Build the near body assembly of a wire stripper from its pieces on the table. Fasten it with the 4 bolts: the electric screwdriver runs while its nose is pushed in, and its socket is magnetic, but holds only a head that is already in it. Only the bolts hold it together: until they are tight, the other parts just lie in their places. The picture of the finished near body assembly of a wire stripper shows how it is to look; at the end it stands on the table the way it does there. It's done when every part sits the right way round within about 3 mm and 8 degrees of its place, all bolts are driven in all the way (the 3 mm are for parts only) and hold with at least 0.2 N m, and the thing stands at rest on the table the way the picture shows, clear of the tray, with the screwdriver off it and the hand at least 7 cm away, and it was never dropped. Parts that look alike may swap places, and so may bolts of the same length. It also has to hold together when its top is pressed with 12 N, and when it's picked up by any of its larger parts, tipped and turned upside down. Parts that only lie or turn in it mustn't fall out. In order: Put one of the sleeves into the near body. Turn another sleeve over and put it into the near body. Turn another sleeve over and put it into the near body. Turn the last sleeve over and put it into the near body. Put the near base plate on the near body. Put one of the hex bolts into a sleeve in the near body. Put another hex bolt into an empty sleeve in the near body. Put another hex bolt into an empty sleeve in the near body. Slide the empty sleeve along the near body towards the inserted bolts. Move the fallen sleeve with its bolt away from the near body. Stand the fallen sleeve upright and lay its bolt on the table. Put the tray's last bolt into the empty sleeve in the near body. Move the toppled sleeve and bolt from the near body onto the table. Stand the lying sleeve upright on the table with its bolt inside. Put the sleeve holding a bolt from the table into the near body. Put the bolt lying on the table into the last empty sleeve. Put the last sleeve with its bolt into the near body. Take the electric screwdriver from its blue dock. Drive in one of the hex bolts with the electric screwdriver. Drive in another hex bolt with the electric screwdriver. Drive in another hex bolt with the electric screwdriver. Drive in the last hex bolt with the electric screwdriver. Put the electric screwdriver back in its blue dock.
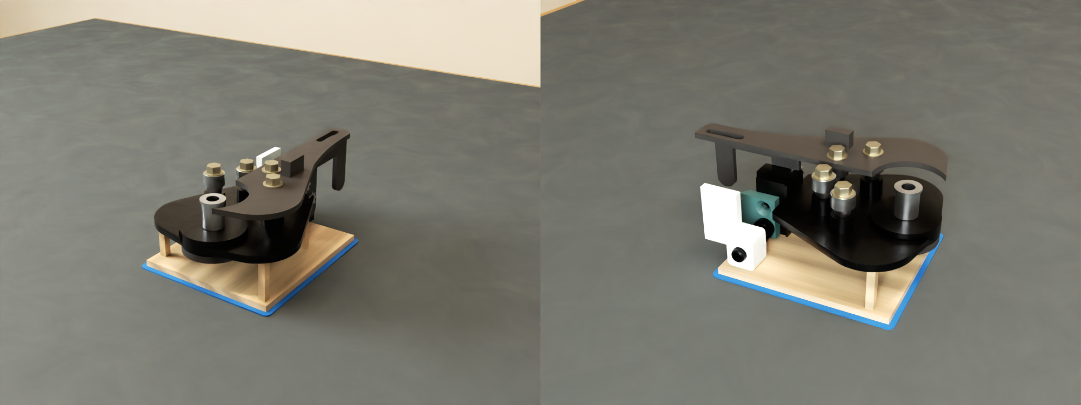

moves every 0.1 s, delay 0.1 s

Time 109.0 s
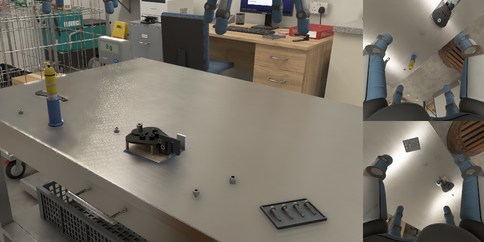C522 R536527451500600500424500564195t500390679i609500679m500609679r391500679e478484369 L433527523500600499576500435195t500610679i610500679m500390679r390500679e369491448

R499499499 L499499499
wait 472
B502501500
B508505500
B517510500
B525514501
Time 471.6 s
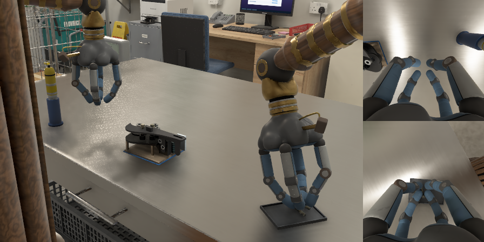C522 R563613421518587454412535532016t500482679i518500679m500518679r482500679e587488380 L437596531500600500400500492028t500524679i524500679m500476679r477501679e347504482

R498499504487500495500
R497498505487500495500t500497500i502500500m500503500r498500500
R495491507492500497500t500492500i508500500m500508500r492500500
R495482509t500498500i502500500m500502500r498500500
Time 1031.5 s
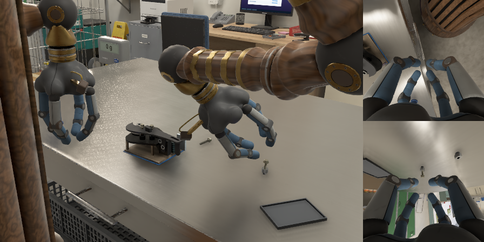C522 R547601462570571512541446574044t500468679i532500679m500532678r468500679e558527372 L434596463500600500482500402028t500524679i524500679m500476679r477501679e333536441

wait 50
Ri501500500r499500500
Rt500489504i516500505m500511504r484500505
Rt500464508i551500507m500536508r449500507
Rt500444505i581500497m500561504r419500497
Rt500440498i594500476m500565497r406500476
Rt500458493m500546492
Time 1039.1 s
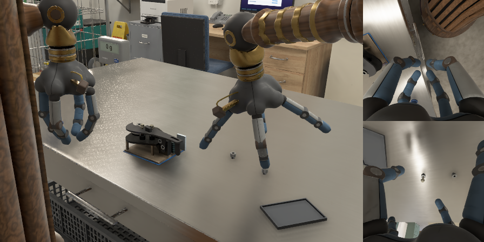C522 R551601463522597510510487599115t500426679i645500658m500561679r354500658e580501367 L434596463500600500482500402028t500524679i524500679m500476679r477501679e333536440

R503500500495490510500t500511500m500488500
R502501500494491509500t500512500m500488500
R502501500495491509500t500512500m500488500
R503501500496492508500t500512500m500488500
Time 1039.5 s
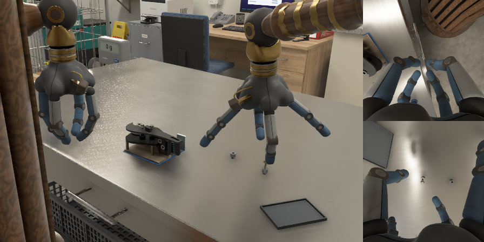C522 R552602463507600504497496600088t500440679i645500658m500547679r354500658e583495370 L434596463500600500482500402028t500524679i524500679m500476679r477501679e333536440

R504504500497494506500t500512500m500487500
R503511499498497503500t500512500m500487500
R502513499t500512500m500487500
R500507499t500513500m500494500
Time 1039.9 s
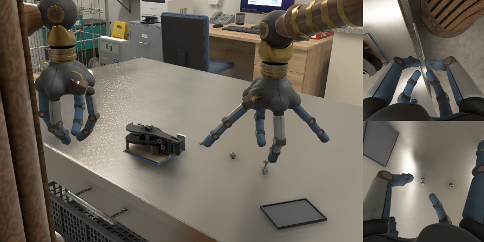C522 R553606463500600500489500599058t500455679i645500658m500533679r354500658e583495372 L434596463500600500482500402028t500524679i524500679m500476679r477501679e333536440

Rt500513500m500494500
R499499499t500513500
Rt500502499m500495498
Rt500508496i496500503m500485493r504500503
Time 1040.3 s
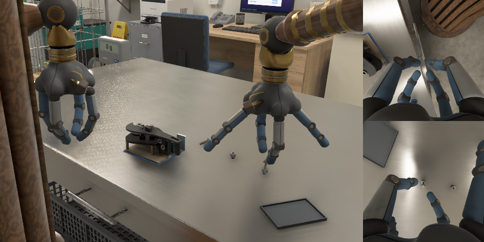C522 R553607463500600500489500599035t500471679i645500658m500526680r354500658e583495372 L434596463500600500482500402028t500524679i524500679m500476679r477501679e333536440

Rt500515492i493500506m500475486r508500506
Rt500521489i492500506m500472482r508500506
Rt500514492i492500506m500481487r508500506
Rt500503498i492500506m500496498r508500506
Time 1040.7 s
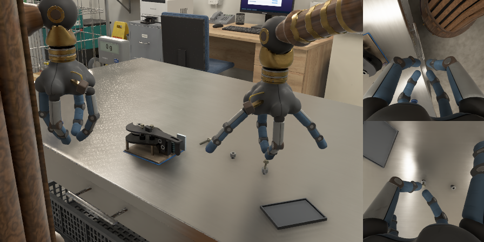C522 R554607463500600500489500599000t500486670i638500663m500501666r362500663e583495372 L434596463500600500482500402028t500524679i524500679m500476679r477501679e333536440

Rt500490508i508500494m500524514r493500495
hold
Ri510500492r489500492
hold
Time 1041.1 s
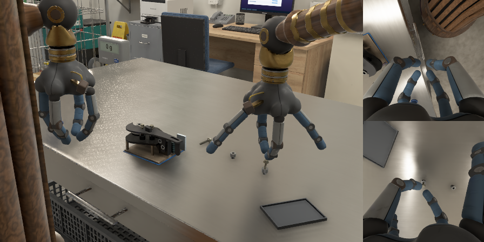C522 R554607463500600500489500599023t500478677i643500660m500520677r357500661e583495372 L434596463500600500482500402028t500524679i524500679m500476679r477501679e333536440

Rt500498502
Rt500499500
Rt500499500r498500498
hold
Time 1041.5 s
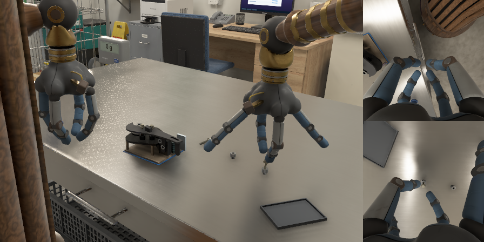C522 R554607463500600500489500599029t500476679i646500658m500524679r356500659e583495372 L434596463500600500482500402028t500524679i524500679m500476679r477501679e333536440

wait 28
R499500499
R499504500
R499509501
R499512501
R499513499
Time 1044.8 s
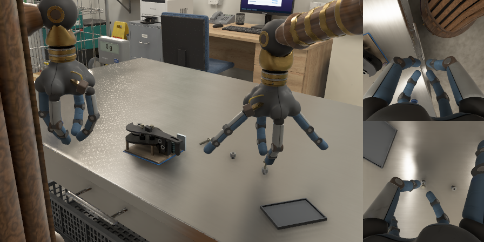C522 R553610463500600500490500599029t500476679i646500658m500525679r356500659e582497373 L434596463500600500482500402028t500524679i524500679m500476679r477501679e333536440

R499513498
R499512499
R499511499e498504506
R499508499
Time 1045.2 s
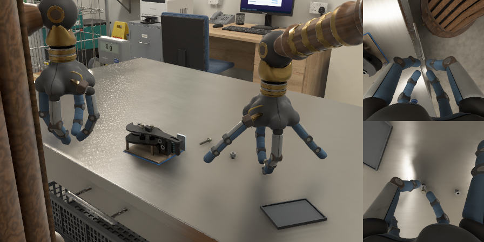C522 R554616463500600500489500599029t500476679i646500658m500525679r356500659e581500374 L434596463500600500482500402028t500524679i524500679m500476679r477501679e333536440

R500504500
hold
hold
Rt500503500m500497500r498500498
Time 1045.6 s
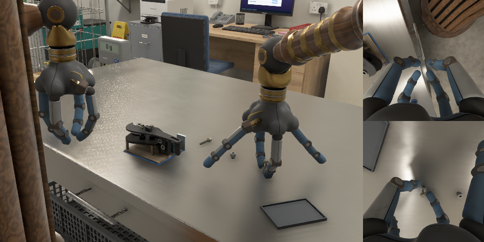C522 R554618463500600500489500599029t500476679i646500658m500525679r356500659e580500374 L434596463500600500482500402028t500524679i524500679m500476679r477501679e333536441

Rt500505500m500495500
Rt500505500m500494500
Rt500505500m500494500
Rt500505500m500494500
Rt500505500m500494500
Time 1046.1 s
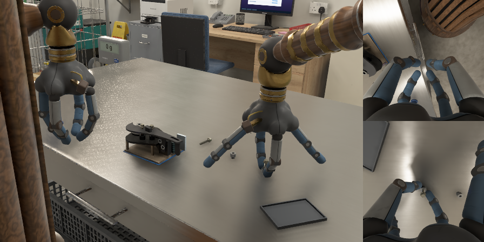C522 R554618463500600500489500599017t500482679i646500658m500518679r357500660e580500374 L434596463500600500482500402028t500524679i524500679m500476679r477501679e333536441

Rt500505500m500494499
Rt500502498m500495497r498500498
Rt500505496i495500504m500491494r501500500
Rt500506495i492500506m500490493r506500505
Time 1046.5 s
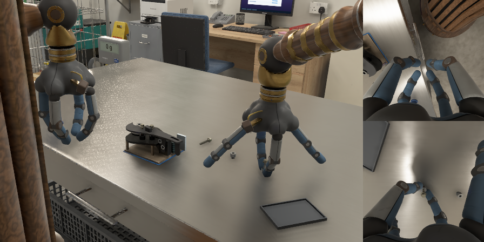C522 R554618463500600500489500599012t500484680i646500658m500516680r357500660e580500374 L434596463500600500482500402028t500524679i524500679m500476679r477501679e333536441

Rt500507496i492500506m500491495r508500506
Ri492500506r507500505
Ri492500506r505500503
Ri492500505r501500501
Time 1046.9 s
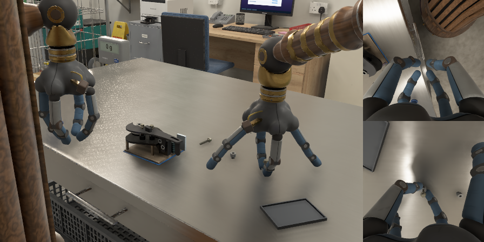C522 R554618463500600500489500599011t500484678i636500665m500515679r370500671e580500374 L434596463500600500482500402028t500524679i524500679m500476679r477501679e333536441

Ri492500505
Ri492500505r497500498
Ri492500505
Ri492500504
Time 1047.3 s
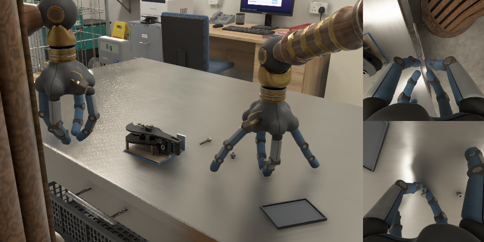C522 R554618463500600500489500599011t500484678i626500671m500515679r372500672e580500374 L434596463500600500482500402028t500524679i524500679m500476679r477501679e333536441

R499497499i491500504
R499494500i493500504
R500493500
R499493499
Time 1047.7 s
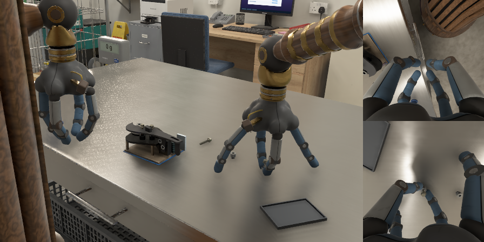C522 R554617464500600500489500599011t500484678i617500676m500515679r373500673e581499374 L434596463500600500482500402028t500524679i524500679m500476679r477501679e333536441

R499492499
R499492500i499500500
R499491500
R499489499
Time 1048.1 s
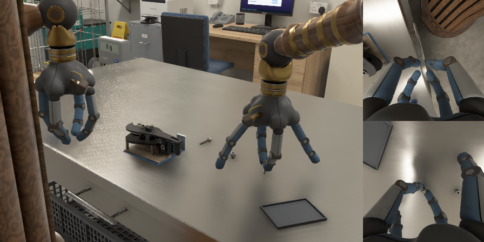C522 R554614464500600500490500599011t500484678i615500677m500515679r373500673e582498374 L434596463500600500482500402028t500524679i524500679m500476679r477501679e333536441

R499487499
R498487499
R498490499
R499495499
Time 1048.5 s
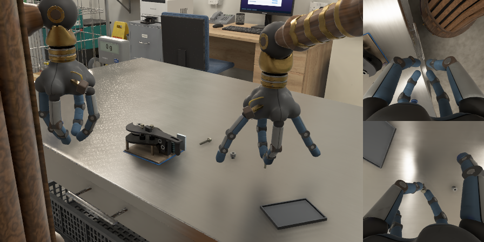C522 R553609463500600500489500599011t500484678i615500677m500515679r373500673e583496373 L434596463500600500482500402028t500524679i524500679m500476679r477501679e333536440

hold
hold
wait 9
Rt500507497
hold
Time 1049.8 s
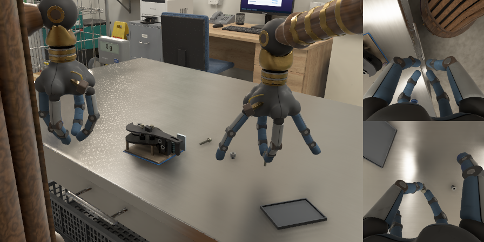C522 R554608463500600500489500599011t500484678i615500677m500515679r373500673e583496373 L434596463500600500482500402028t500524679i524500679m500476679r477501679e333536441

hold
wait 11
Rm501491496
hold
hold
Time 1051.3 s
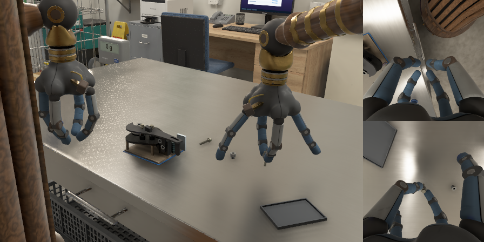C522 R554608463500600500489500599011t500485679i615500677m500516679r373500673e583496373 L434596463500600500482500402028t500524679i524500679m500476679r477501679e333536441

Rm500490495
hold
hold
R498495500
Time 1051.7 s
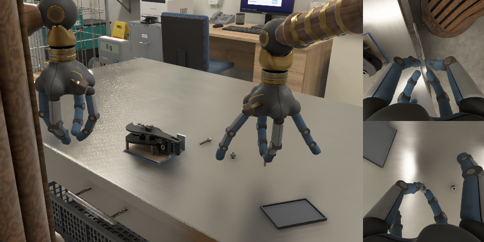C522 R554608463500600500489500599011t500485679i615500677m500516680r373500673e583496373 L434596463500600500482500402028t500524679i524500679m500476679r477501679e333536441

R498485501
R494474503500498500500
R484465506500494500500
R474462509500490500500e509482519
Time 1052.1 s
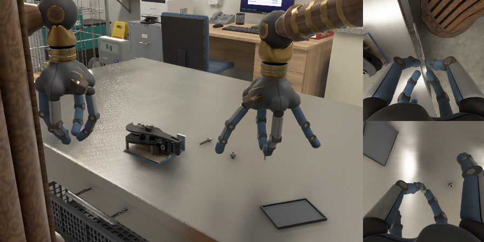C522 R552601465500600500487500599011t500485679i615500677m500516680r373500673e585492373 L434596463500600500482500402028t500524679i524500679m500476679r477501679e333536441

R468464515500487500500
R464471519499487500500
R457482521499487500500
R452490522500487500500
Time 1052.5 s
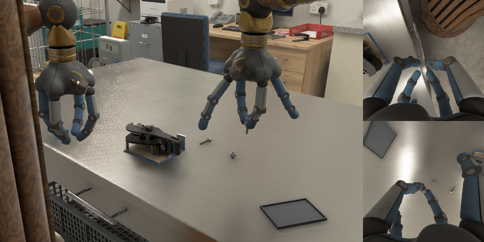C522 R537587472500600500469500595011t500485679i615500677m500516679r373500673e586487387 L434596463500600500482500402028t500524679i524500679m500476679r477501679e333536441

R450495522500488500500
R451496522500488500500m499490495e486506547
R452497522500488500500
R452498521501488500500
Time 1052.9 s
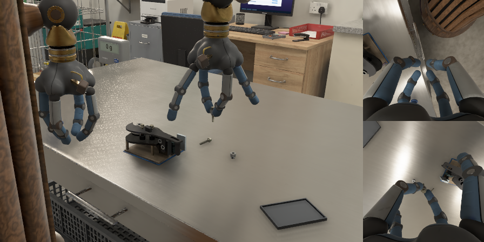C522 R516585481501600499451501587011t500485679i615500677m500516679r373500673e580490407 L434596463500600500482500402028t500524679i524500679m500476679r477501679e333536441

R452499521501488500500m500490495e479506545
R451500521501488500500m501490495
R450500522500488501500
R456503519500490501500e473504539
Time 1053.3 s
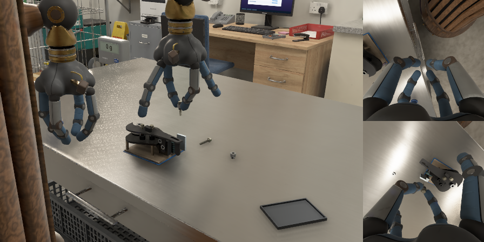C522 R495585491501600500436501577011t500485679i615500677m499516679r373500673e569493427 L434596463500600500482500402028t500524679i524500679m500476679r477501679e333536441

R472512512501492500500
R487519506501494500500
R496520501
R500516499
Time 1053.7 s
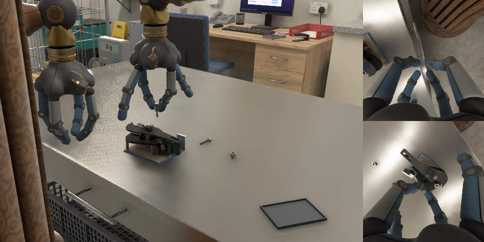C522 R484591496501600499428501569011t500485679i615500677m500516679r373500673e562496433 L434596463500600500482500402028t500524679i524500679m500476679r477501679e333536440

R500508498
R500501499501500500500
hold
hold
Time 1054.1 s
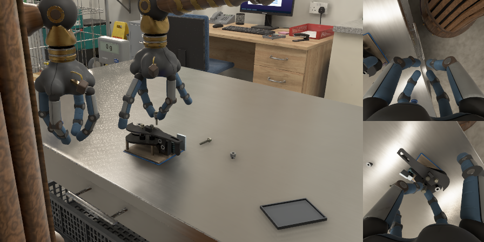C522 R484594496500600500428500569011t500485679i615500677m500516679r373500673e562497433 L434596463500600500482500402028t500524679i524500679m500476679r477501679e333536440

hold
hold
hold
Rt500506497
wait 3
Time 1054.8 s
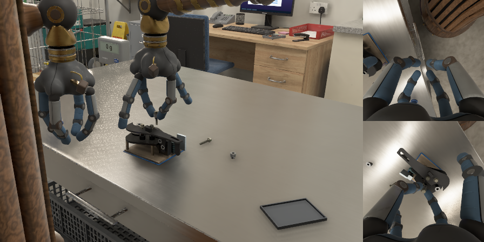C522 R484594496500600500428500569011t500485679i615500677m500515679r373500673e562497433 L434596463500600500482500402028t500524679i524500679m500476679r477501679e333536440

hold
hold
hold
hold
hold
hold
hold
hold
hold
Rm500490495
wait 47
Rm499490495
hold
hold
Rm501490495
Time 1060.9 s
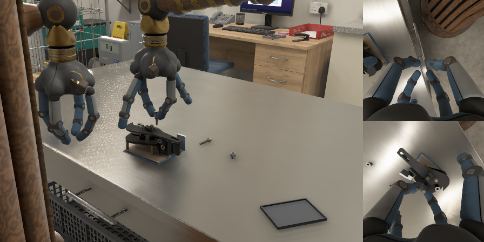C522 R484594496500600500428500569011t500485679i615500677m499515679r373500673e562497433 L434596463500600500482500402028t500524679i524500679m500476679r477501679e333536440

hold
hold
hold
hold
